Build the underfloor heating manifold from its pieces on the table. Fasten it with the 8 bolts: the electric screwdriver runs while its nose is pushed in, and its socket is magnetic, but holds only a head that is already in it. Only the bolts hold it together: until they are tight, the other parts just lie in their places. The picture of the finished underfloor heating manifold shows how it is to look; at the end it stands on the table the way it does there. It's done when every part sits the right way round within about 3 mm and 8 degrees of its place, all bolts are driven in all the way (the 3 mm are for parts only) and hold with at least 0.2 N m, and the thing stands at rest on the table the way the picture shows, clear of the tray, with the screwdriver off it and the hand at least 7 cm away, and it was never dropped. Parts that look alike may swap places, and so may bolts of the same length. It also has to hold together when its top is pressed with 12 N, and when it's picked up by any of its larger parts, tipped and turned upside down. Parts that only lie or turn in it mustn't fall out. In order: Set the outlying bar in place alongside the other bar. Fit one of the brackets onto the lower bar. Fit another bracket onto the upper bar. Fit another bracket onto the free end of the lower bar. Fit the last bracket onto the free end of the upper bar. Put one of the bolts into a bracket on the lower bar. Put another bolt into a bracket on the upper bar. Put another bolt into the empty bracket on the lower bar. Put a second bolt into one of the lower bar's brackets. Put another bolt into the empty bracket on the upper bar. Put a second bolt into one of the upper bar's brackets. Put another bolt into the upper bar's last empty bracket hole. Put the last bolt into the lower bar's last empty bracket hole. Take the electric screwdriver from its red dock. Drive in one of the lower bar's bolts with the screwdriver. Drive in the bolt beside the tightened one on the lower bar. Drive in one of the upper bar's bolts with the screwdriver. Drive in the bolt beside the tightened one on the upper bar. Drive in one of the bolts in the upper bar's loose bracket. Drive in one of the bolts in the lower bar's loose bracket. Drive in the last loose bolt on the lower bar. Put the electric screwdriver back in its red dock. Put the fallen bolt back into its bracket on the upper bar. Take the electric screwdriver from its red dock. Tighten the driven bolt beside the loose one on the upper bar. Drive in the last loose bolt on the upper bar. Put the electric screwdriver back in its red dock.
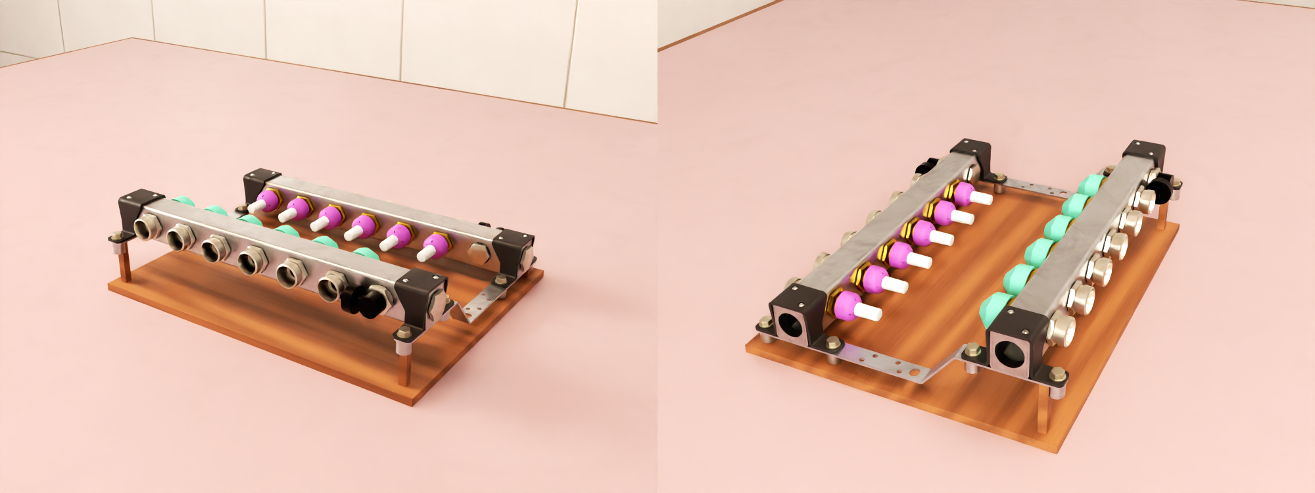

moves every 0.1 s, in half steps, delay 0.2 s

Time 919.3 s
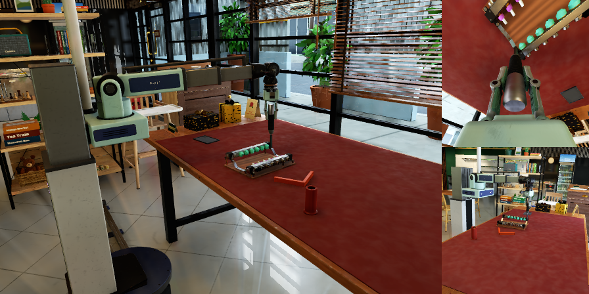C518 R557593660502600499400502503030e533537653

hold
hold
hold
hold
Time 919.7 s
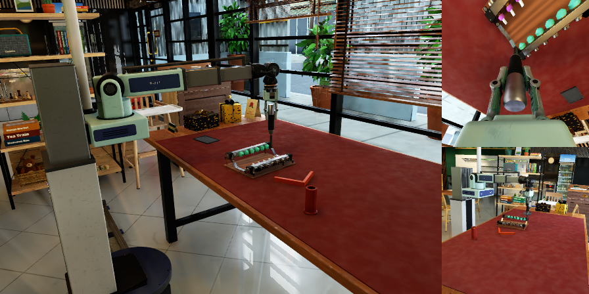C518 R557594660502600499400502503030e533538653

hold
R500512500
hold
hold
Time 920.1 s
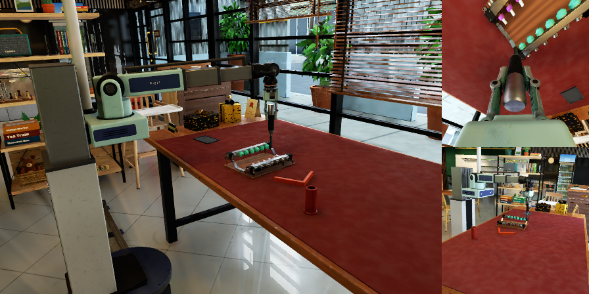C518 R557594660502600499400502503030e533538653

hold
hold
R500512500
hold
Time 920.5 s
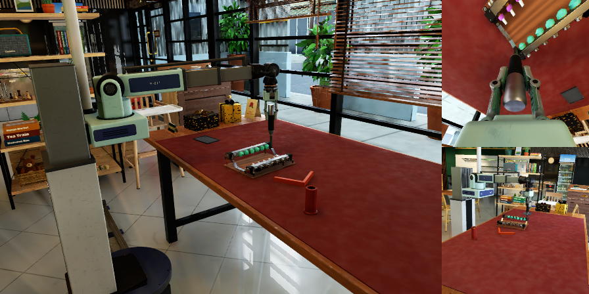C518 R557594660502600499400502503030e533538653

hold
hold
hold
R500510500
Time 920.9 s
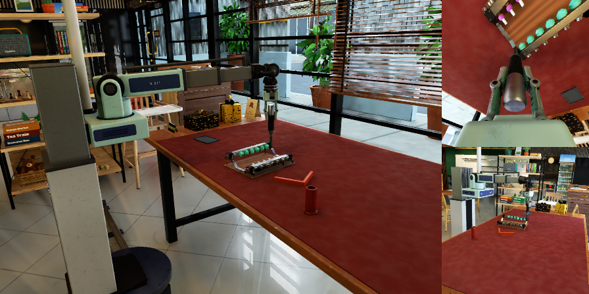C518 R557594660502600499400502503029e533538653

hold
hold
hold
hold
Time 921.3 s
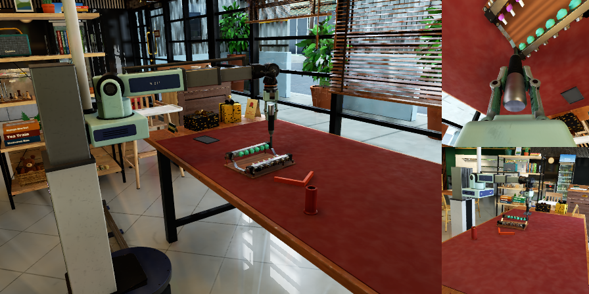C518 R557594660502600499400502503030e533538653

hold
hold
hold
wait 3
R500506500
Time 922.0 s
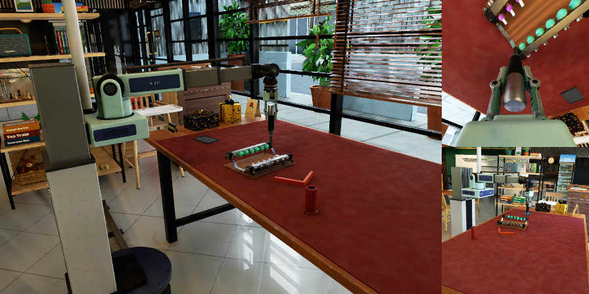C518 R557594660502600499400502503030e533538653

R500494500
R500478500
R500456500
R496438502500498500500
R489430513500494500500
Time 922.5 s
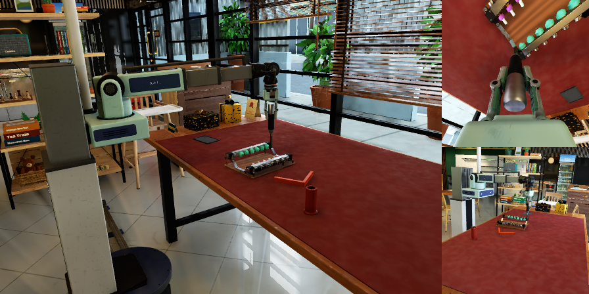C518 R557593660502600499400502503030e533537653

R480438527500488500500
R471452544500482500500
R462464553500478500500
R464486550500480502500
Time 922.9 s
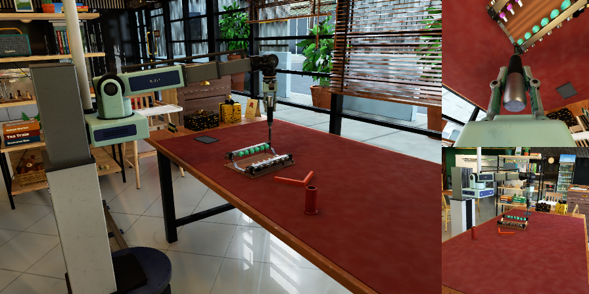C518 R556583662502600499400502499030e532529655

R473500536500486502500
R484506521
R491504509500496500500
hold
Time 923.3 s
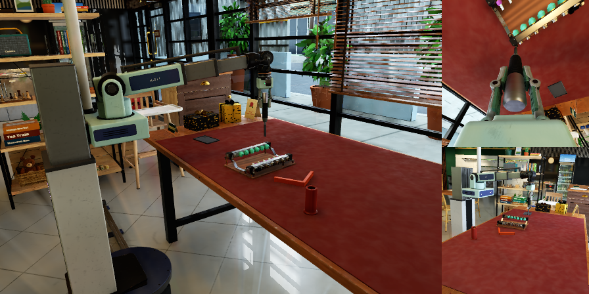C518 R551580669501600499401501489030e527526661

hold
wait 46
R502502502500502500500
R507514509498506504500
R513526513494510506500
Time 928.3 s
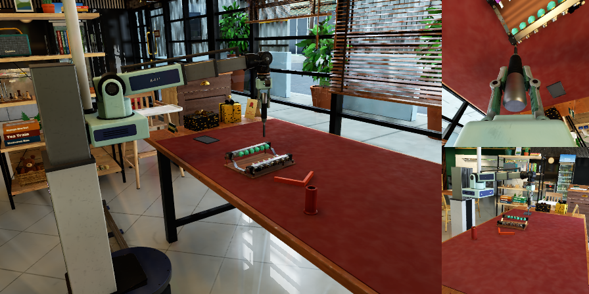C518 R550581670501600499401501488030e526527662

R513534515491514507500
R511536511492514505500
R504532506
R500526502
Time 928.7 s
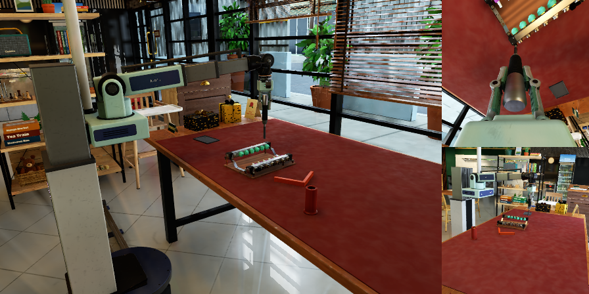C518 R552584671499600497400499492030e529530665

R498520500
R498514500
R500510500
hold
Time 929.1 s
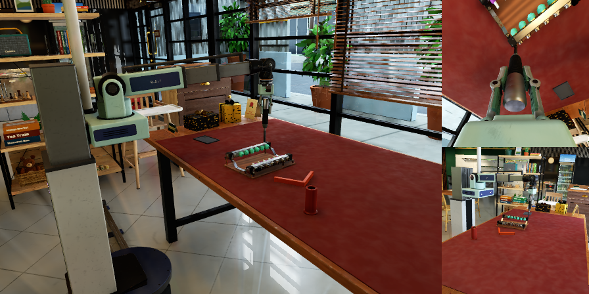C518 R552589672498600495400497497030e530534666

R500502500
hold
hold
hold
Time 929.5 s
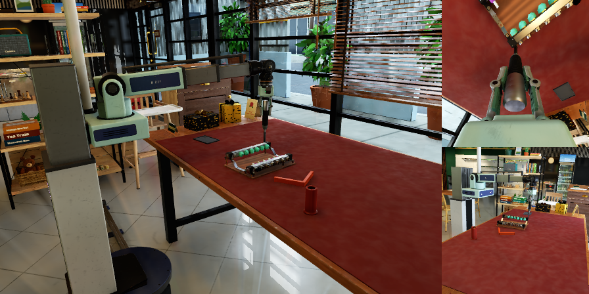C518 R552591672498600495400497497030e530535666

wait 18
R500498500500500502500
R502498500
hold
hold
hold
hold
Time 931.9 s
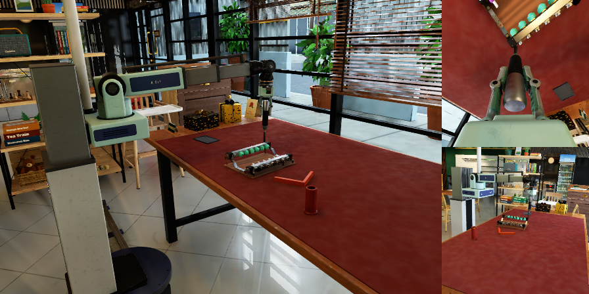C518 R552591672497600495400497497030e531535666

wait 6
R500502500
R500506500
R500508500
hold
hold
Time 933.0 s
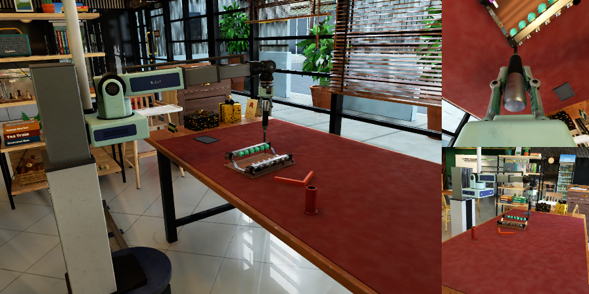C518 R552592672497600494400496497030e531536666

hold
hold
hold
hold
hold
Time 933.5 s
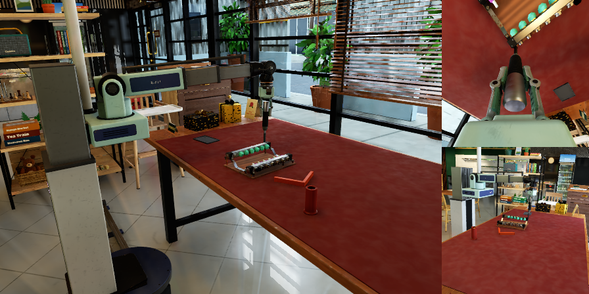C518 R552592672497600494400496497030e531536666

hold
hold
R498498498502500498500
R493500491506500494500
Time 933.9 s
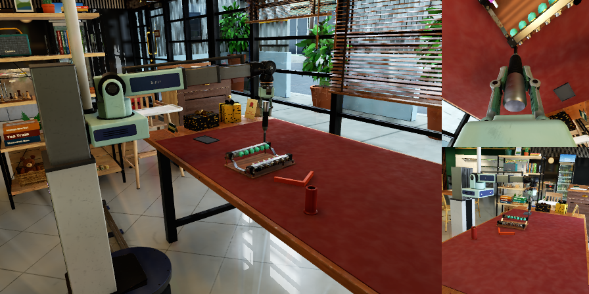C518 R552592672497600494400496497030e531536667

R485502485511500489500
R485506485511500491500
R491510489
R498512496
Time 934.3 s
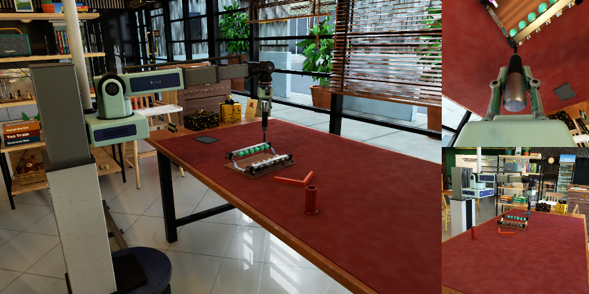C518 R551592671500600498400500496030e529536664

R500512498
R500512500
R500512500
hold
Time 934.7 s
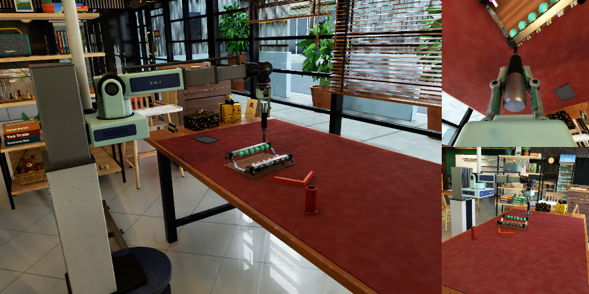C518 R550593670502600500400502496030e526537662

hold
R500510500
hold
R500510500
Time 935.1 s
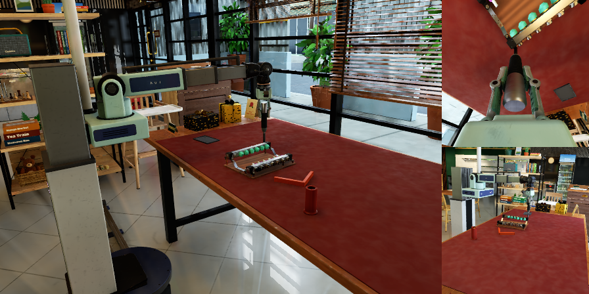C518 R550593670502600500400501496030e526537662

R500510500
hold
R500510500
R500510500502500500500
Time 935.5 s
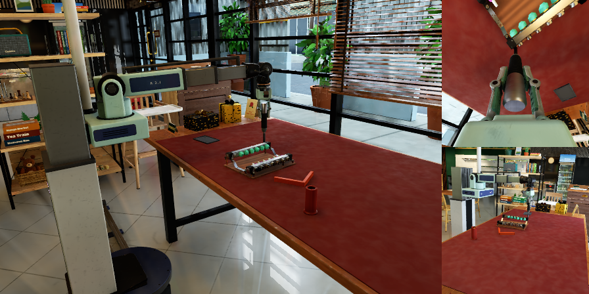C518 R550594670502600500400502496030e526538662

hold
R500510500
R502510500
R502512500
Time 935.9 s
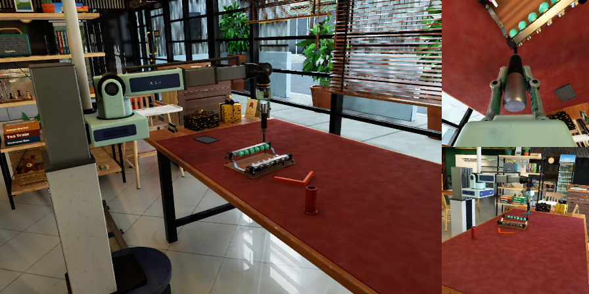C518 R550594670502600500400502496030e526538661

hold
hold
hold
hold
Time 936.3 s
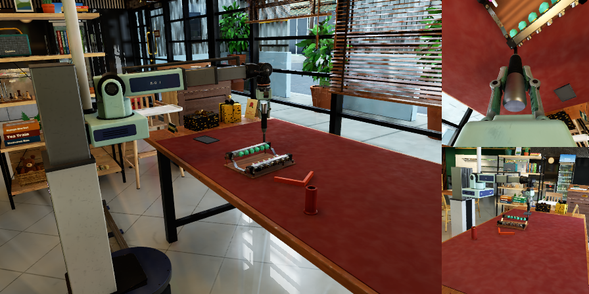C518 R550594670502600500400502496030e526538661

hold
hold
hold
R500510500
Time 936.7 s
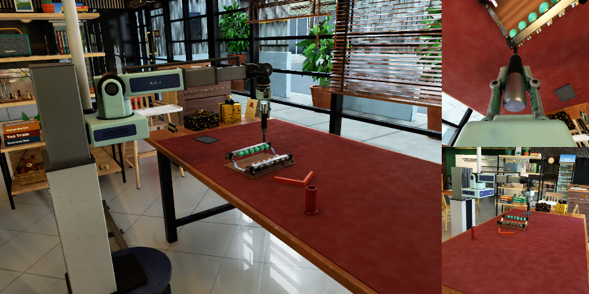C518 R550594670502600500400502496030e526538661

R502510500
hold
hold
hold
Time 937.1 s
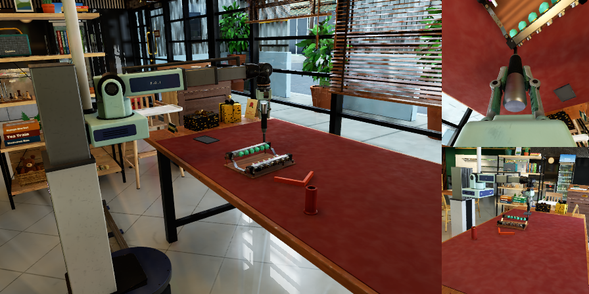C518 R550594670501600500400501496030e526538661

hold
hold
hold
hold
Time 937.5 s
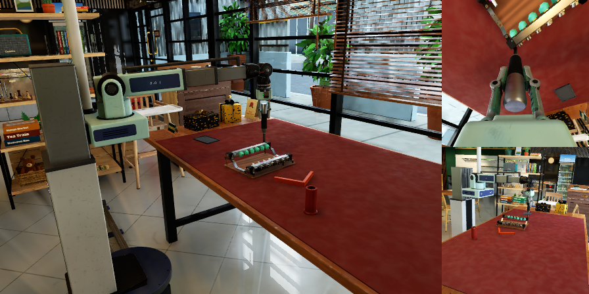C518 R550594670501600500400501496030e526538661

hold
hold
hold
hold
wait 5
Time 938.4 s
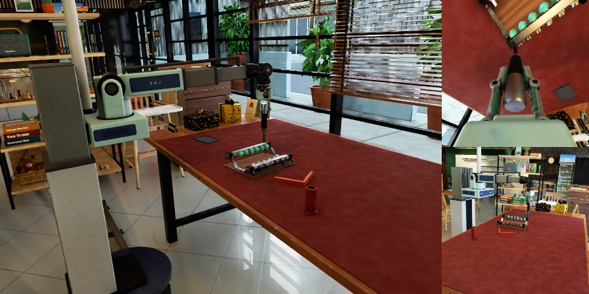C518 R550594670501600500400501496030e526538661

hold
hold
hold
hold
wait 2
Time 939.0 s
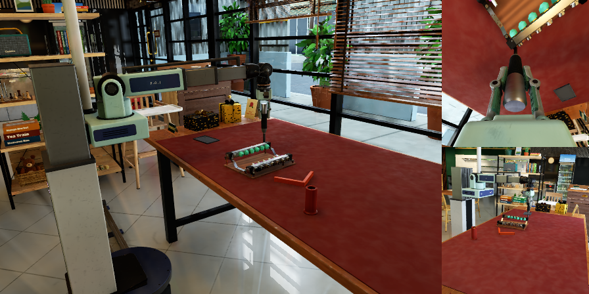C518 R550594670501600500400501496030e526538661

hold
hold
hold
hold
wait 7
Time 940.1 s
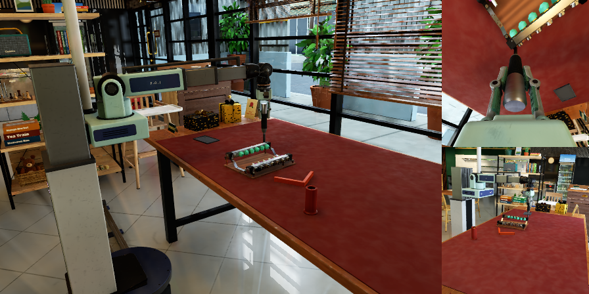C518 R550594670501600500400501496030e526538661

hold
hold
hold
hold
hold
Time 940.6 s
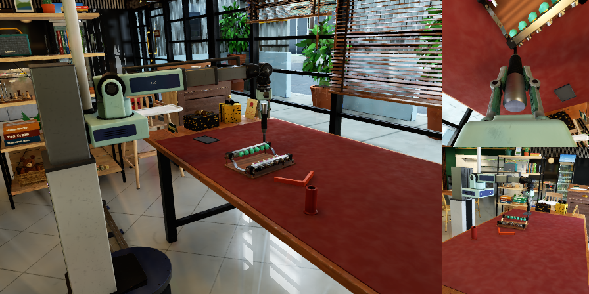C518 R550594670501600500400501496030e526538661

hold
hold
hold
hold
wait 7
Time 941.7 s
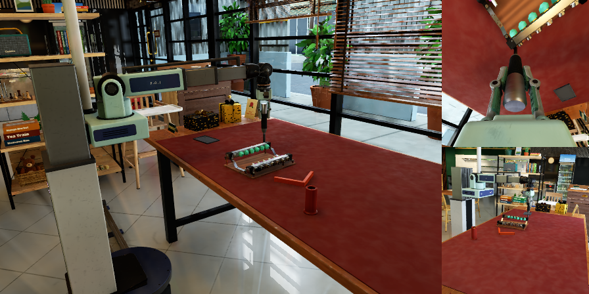C518 R550594670501600500400501496030e526538661

R500506500
R500494500
R500478500
R502458500
R498440500
R490422493500502500500
R477418480498508504500
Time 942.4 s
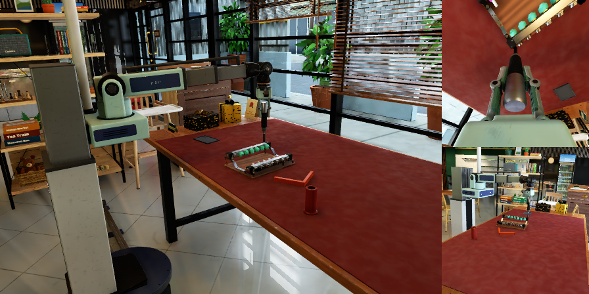C518 R550592670501600500400501496030e526536661

R455424461495518508500
R430434441493526510500
R409450425491534513500
R398466417491538515500
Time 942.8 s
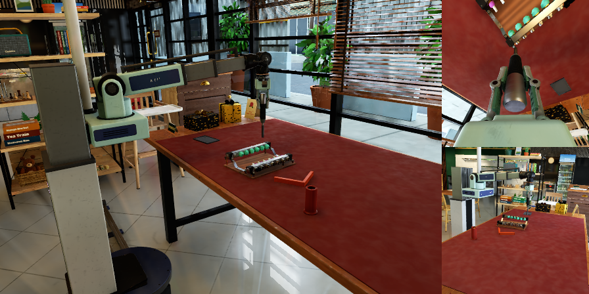C518 R547580667500600500400500500030e524526659

R392480412489542515500
R390492412489542515500
R392506414487540515500
R399518421487538513500
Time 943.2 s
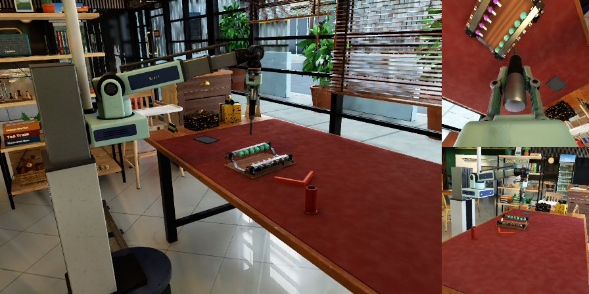C518 R532573655493600496402494520030e513521650

R415530432489530511500
R433538449491522507500
R454542467
R473538480496506504500
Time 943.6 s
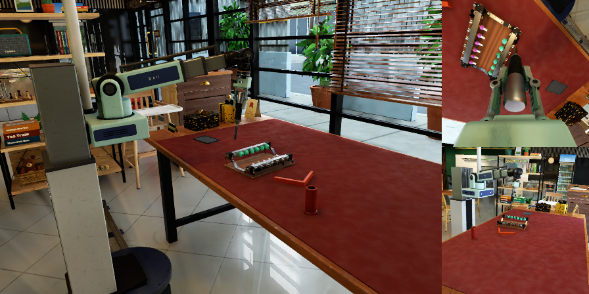C518 R516575642485598492409489540030e501523641

R487524491498504502500
R494512496
hold
hold
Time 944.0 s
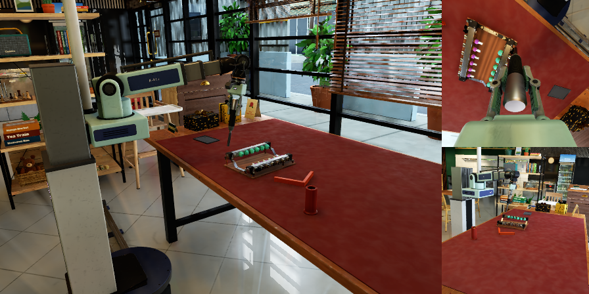C518 R510582638482598491412488546030e497529638

hold
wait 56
B500502500
B500511500
B500526500
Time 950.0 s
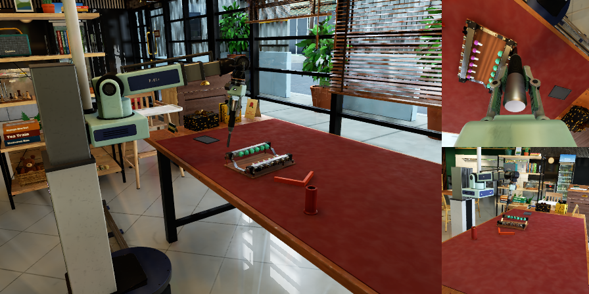C518 R510582638482598491412488546030e497529637

B500541500
B500551500
B500556500
B500554500
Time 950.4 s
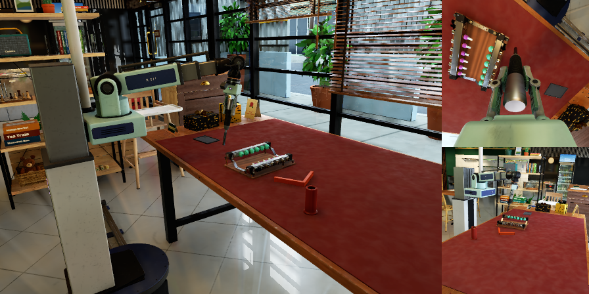C518 R502582651482598491412488546030e489529651

B500546500
B500534500
B500519500
hold
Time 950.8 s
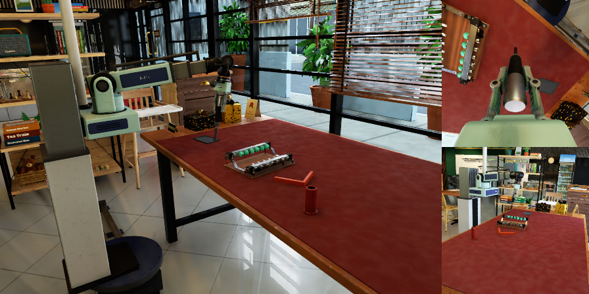C518 R492582669482598490412488546030e478529669

hold
hold
hold
hold
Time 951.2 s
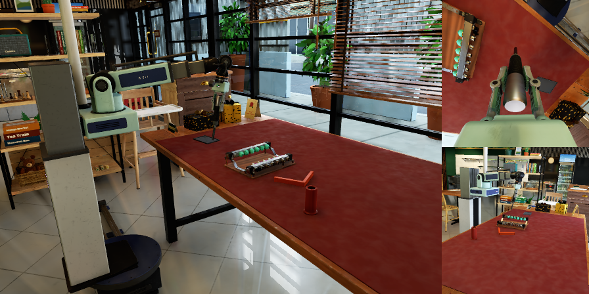C518 R491582670482598491412488546030e478529670

hold
hold
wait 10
R509496489500498500500
R520492473502494502500
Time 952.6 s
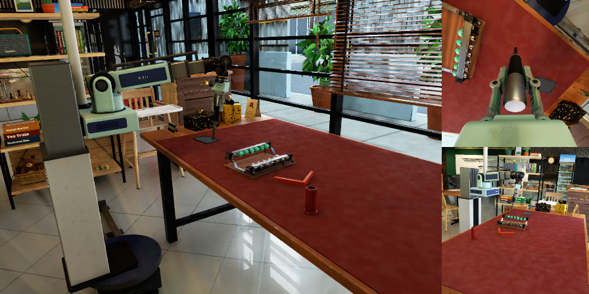C518 R491582670482598491412488546030e478529670

R537488453504484506500
R555486434505472508500
R568484421507462513500
R576484411509456513500
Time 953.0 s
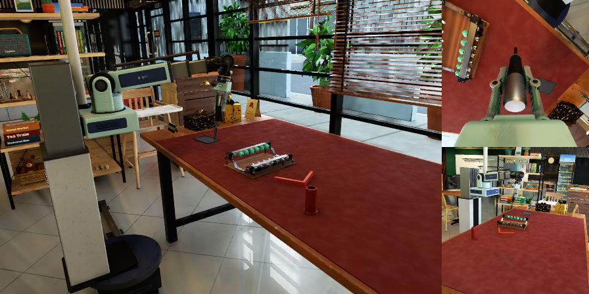C518 R495581666480598491410486542030e480529667

R579488407511454515500
R577492407511454515500
R568500413511458513500
R560510420509462511500
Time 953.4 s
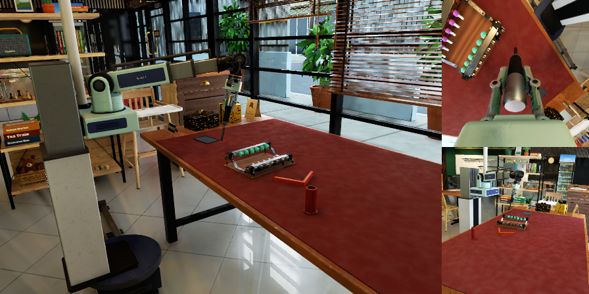C518 R506579652475596491405477519030e494527656

R541520437507472509500
R525526456506482506500
R510524475
hold
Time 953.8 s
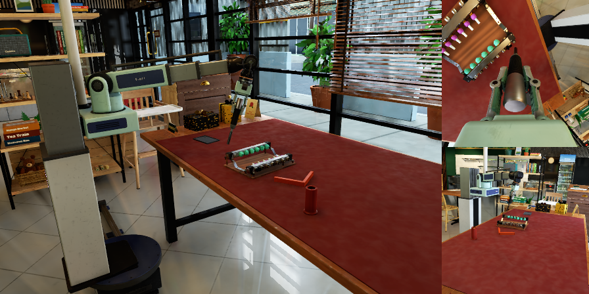C518 R516582639471595491405470498030e508530644

R500504496500498500500
hold
hold
hold
hold
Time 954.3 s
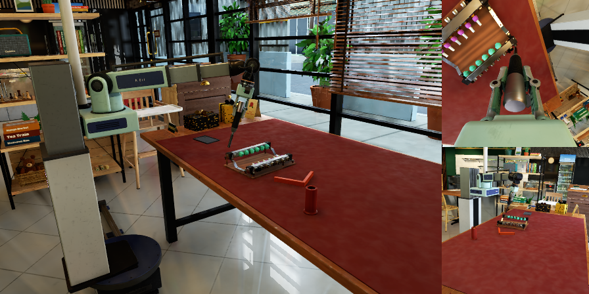C518 R516584637470595490405470496030e508532643

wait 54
B500504500
B499515500
R500498502 B499531500
B500543500
B500546500
